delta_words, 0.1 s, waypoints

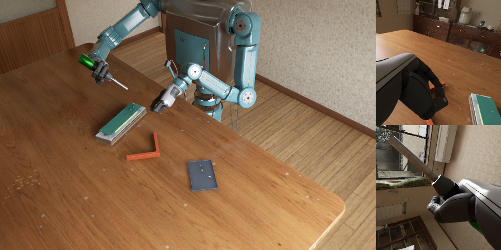R -353 735 1120, -19 20 -96, 62 -74 -28, 0, tips 35 64 103, 20 38 67, 5 37 67. L -156 886 1157, -76 65 3, 3 -1 100, 0, tips 18 -38 106, 19 -51 108, 7 -45 63. Base. Camera 1044, -1 64 77, 100 1 0

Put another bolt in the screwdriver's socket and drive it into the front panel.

R up 1 tipaway 1 ccw 1t499501499i501509489m500508492 L left 3 up 1 away 3 cw 1 tipleft 1 open 1t500496498i500503498m500500500 B499500500
